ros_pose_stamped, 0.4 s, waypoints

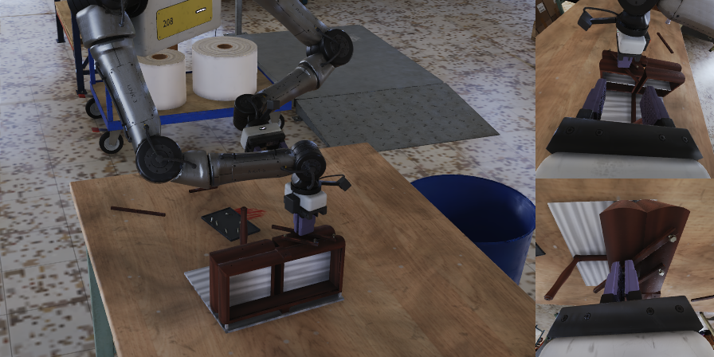R 483 -68 179, 0 1 -100, 94 -35 0, 6. L 341 18 274, 80 -47 -36, -51 -86 0, 54. Base. Camera 1321 -1507 1174, -49 74 -46, 83 56 2
right_pose: {position: {x: 0.4830, y: -0.0677, z: 0.1789}, orientation: {x: -0.823, y: -0.568, z: -0.002, w: 0.002}}
right_gripper: {position: 0.0060}
left_pose: {position: {x: 0.3414, y: 0.0181, z: 0.2740}, orientation: {x: 0.796, y: -0.218, z: 0.544, w: 0.149}}
left_gripper: {position: 0.0543}
base: {forward: 0.0000, left: 0.0000, turn_left: 0.000}

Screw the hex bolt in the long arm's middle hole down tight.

right_pose: {position: {x: 0.4835, y: -0.0676, z: 0.1790}, orientation: {x: -0.599, y: -0.800, z: 0.001, w: 0.000}}
right_gripper: {position: 0.0210}
left_pose: {position: {x: 0.3413, y: 0.0178, z: 0.2740}, orientation: {x: 0.796, y: -0.217, z: 0.545, w: 0.149}}
